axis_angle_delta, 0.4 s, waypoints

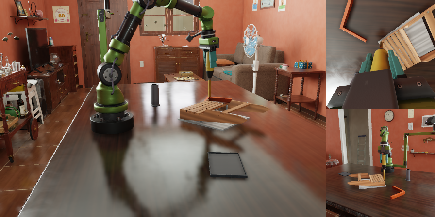R 449 174 219, 13 3 -99, 25 -97 1, 37. Camera 73 -1130 382, 11 96 -27, 99 -12 -2

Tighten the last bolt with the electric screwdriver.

position: -0.6 0.1 -0.8; gripper: 2.7
